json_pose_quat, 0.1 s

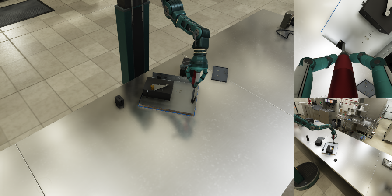R 634 -196 158, 2 0 -100, -66 75 -1, 28, tips 0 -22 152, 21 12 151, -19 11 152. Base. Camera 1154 -1002 932, -54 48 -69, 67 74 0
{"arm": {"position": [0.634, -0.196, 0.158], "rotation": [0.009, -0.353, 0.936, -0.002], "gripper": 0.028, "thumb": [0.000, -0.022, 0.152], "index": [0.021, 0.012, 0.151], "middle": [-0.019, 0.011, 0.152]}, "base": [0.000, 0.000, 0.000]}

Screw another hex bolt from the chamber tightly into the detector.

{"arm": {"position": [0.633, -0.196, 0.159], "gripper": 0.013, "thumb": [0.001, 0.005, 0.137], "index": [-0.004, -0.015, 0.130], "middle": [0.004, -0.011, 0.134]}}
